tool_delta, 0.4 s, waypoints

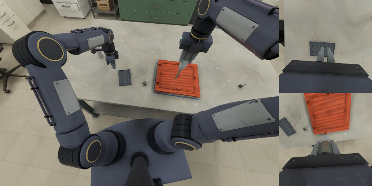R 222 384 376, -1 100 0, 97 1 -22, 34. L -178 567 499, -1 100 0, -9 0 100, 9. Base. Camera 689, 0 89 46, 100 0 0

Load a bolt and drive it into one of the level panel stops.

R499496498500500501467 L504500500500500500501 B491480487
